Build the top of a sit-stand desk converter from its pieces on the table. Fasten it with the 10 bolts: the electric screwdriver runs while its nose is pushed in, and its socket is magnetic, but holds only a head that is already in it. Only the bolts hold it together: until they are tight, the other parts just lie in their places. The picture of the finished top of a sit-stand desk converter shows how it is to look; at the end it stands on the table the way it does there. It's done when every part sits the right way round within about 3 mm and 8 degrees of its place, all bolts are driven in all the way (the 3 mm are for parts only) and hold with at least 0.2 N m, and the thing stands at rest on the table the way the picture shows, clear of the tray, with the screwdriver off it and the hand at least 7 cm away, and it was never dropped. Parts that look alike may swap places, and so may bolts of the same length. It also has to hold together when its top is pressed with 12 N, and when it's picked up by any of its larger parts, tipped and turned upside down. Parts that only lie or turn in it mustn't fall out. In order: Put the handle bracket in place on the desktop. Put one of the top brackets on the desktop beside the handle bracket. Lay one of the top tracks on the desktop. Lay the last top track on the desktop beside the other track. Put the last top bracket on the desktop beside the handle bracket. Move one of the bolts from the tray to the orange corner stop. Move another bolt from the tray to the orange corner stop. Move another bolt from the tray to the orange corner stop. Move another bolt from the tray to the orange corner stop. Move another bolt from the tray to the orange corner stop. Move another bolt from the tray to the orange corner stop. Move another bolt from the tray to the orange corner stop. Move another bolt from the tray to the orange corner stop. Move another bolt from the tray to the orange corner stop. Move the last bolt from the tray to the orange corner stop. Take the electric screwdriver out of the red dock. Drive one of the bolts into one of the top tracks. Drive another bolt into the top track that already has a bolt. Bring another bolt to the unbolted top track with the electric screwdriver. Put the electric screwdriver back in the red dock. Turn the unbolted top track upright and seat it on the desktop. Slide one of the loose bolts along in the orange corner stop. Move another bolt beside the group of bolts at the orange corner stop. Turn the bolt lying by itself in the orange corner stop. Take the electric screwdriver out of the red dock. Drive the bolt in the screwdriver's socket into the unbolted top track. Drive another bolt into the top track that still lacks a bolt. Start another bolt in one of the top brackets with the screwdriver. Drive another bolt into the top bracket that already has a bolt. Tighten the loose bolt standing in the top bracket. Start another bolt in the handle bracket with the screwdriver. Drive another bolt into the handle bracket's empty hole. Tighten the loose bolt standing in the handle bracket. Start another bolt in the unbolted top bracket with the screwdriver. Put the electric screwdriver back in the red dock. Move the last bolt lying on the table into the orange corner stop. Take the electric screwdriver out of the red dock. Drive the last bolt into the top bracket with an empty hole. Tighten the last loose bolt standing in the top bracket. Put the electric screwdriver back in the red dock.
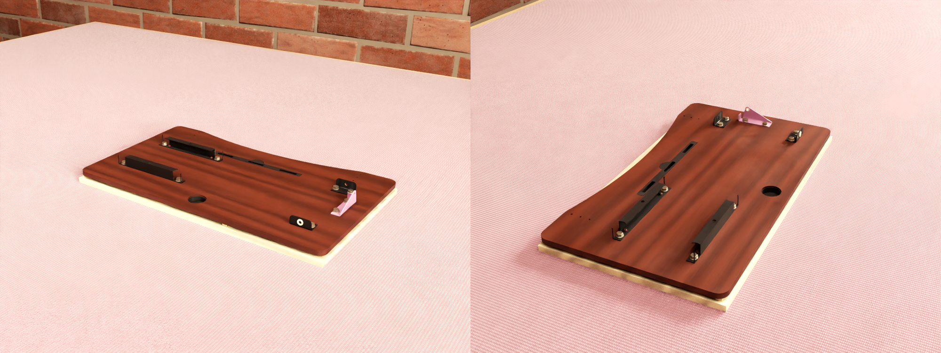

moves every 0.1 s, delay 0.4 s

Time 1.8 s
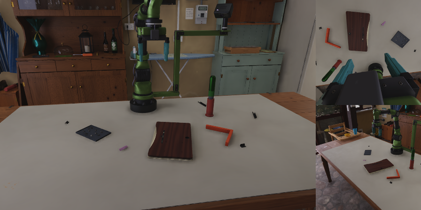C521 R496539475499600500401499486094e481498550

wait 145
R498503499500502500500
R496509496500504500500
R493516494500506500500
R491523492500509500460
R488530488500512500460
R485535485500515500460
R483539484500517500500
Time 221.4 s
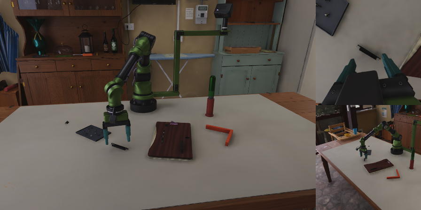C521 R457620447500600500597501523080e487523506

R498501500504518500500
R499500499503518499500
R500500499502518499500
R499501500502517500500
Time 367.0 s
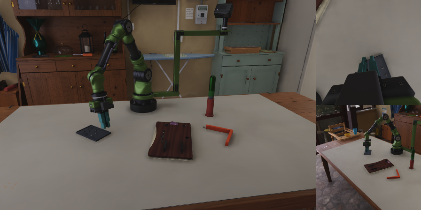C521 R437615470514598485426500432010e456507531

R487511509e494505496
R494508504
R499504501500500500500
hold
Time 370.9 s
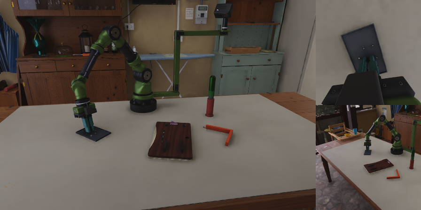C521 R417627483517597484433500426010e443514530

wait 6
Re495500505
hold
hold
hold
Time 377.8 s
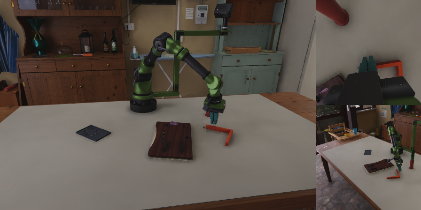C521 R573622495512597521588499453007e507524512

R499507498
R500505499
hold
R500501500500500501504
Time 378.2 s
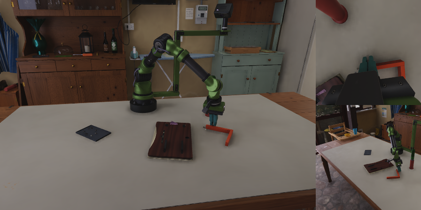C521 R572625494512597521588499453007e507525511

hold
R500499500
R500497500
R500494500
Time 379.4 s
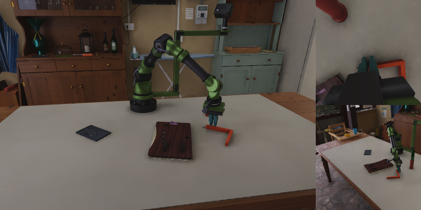C521 R571625494512597521588500453011e507525511

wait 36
R499497499
R497491496500501500500
R491485490499503500500
R484482483499506500500
R475482476498508500500
R468483471497511501500
R463486469497512502500
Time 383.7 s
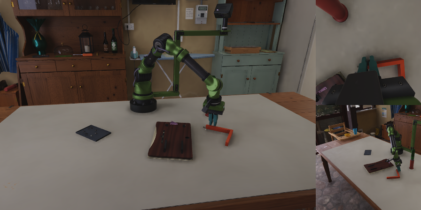C521 R571623493512597521588500452011e506524511

R459489469497513502500
R457491469497513502500
R456492472497513502500
R455493475497513502500
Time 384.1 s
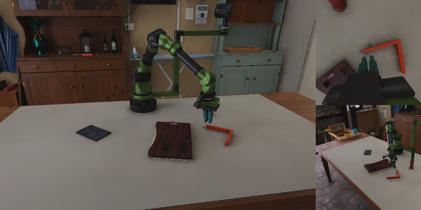C521 R560615483514598516581498442011e499518514

R453494476497513502500
R452496478497514502500
R450497481497514503500
R449497485497514503500
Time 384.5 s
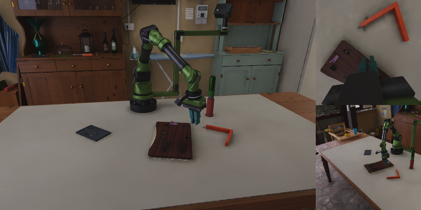C521 R541611470513599509568497427011e490514516

R448497488497514503500
R447499490497514504500
R447500492498514504500
R447501495498514503500
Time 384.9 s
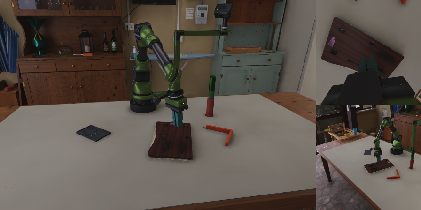C521 R523609462512599502554496416011e482511519

R446501497498514503500
R446502501498514504500
R448503506498514504500
R449503510499514504500
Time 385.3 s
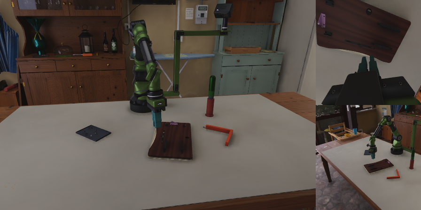C521 R496608457506600496532494406011e476508523

R448504512499515505500
R448505514499515505500
R450506516499515504500
R452508518499515504500
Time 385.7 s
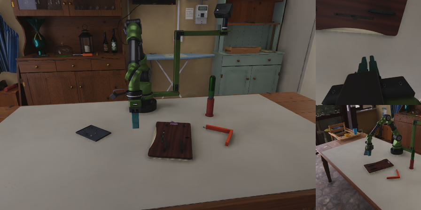C521 R473609458500600492512492401011e471507526

R454511521500514504500
R459514521500513504500
R467516519500511503500
R478516515500507502500
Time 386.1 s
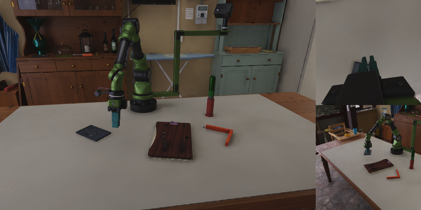C521 R450611464492599492489491401011e467506529

R487515509500504502500
R494511504
R498505501
hold
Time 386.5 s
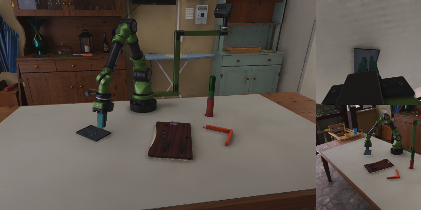C521 R432617474485599494471489405011e464506529

hold
hold
hold
hold
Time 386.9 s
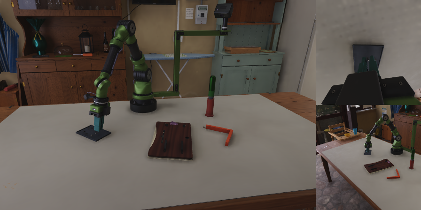C521 R429621476483598494467489406011e462508527

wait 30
R496502501
R491504503
R488505505
R487506505
R490506504
R493507502
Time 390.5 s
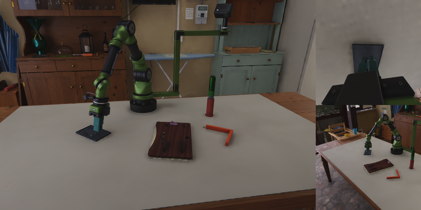C521 R428622477483598494468489406011e462508527

R497507501
R499505501
R500503501
R500502500500501500497
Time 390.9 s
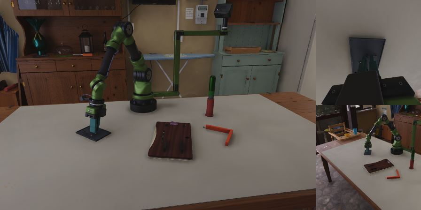C521 R423625478483598494468489406011e459509526

hold
R500500500500500500504
hold
hold
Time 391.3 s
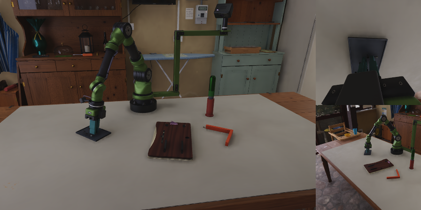C521 R422627479483598494467489406011e458510525

hold
hold
hold
hold
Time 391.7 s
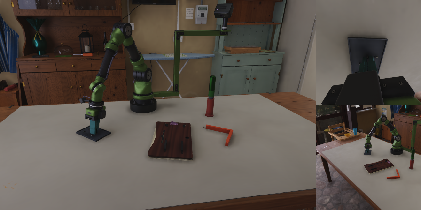C521 R422627479483598494467489406006e458510524

hold
hold
Re495500502
hold
R500499500
hold
R500500500
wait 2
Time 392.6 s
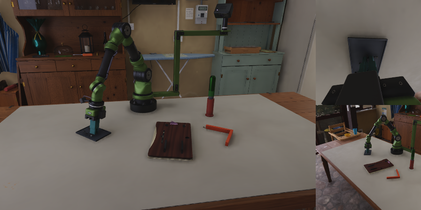C521 R422627479483598494467489406006e456510525

R500499500
R500495500
R502491498500499500500
R508489493500497500500
R517490487501494500500
R527491481501491500500
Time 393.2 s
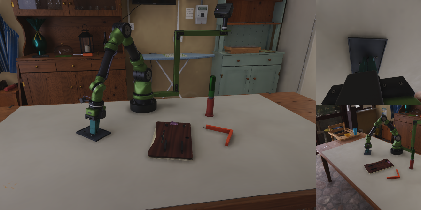C521 R422626479483598494467489406006e457510525

R534492478500488500500
R541494477499486500500
R547495476499485500500
R549496477500485500500
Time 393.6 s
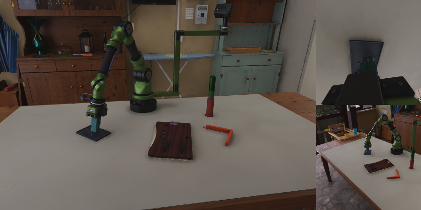C521 R426622476483598494472489405006e459509527

R550498480500486499500
R551498483500486499500
R552498487500485500500
R552499489500485500500
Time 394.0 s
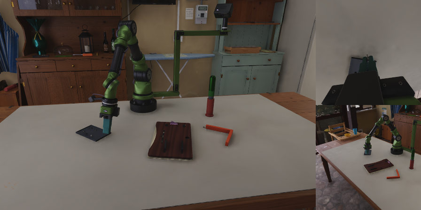C521 R444619465485598490492489401006e465508525

R552500491500486500500
R553499493500486499500
R554499497500486499500
R554499501500486500500
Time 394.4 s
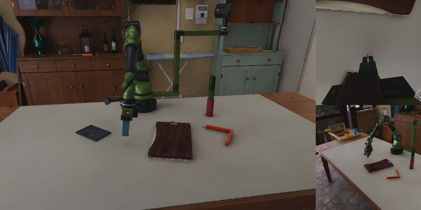C521 R466618457488598487514489402006e471509522

R553499504500486500500
R552499506500486500500
R552500509500486500500
R551501512500486500500
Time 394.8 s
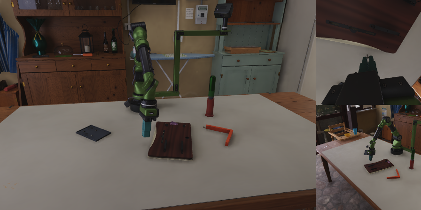C521 R490618454491598485535489407006e479511519

R551501515500486499500
R552501517500487499500
R551501519500487500500
R548503522500487500500
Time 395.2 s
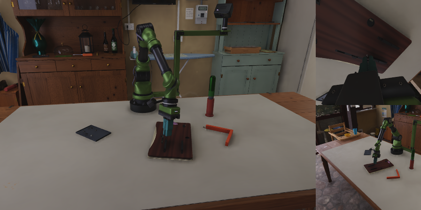C521 R513618456494598484554490416006e487512518

R546503524500487499500
R544504525500487499500
R541504526500487500500
R535504525500489500500
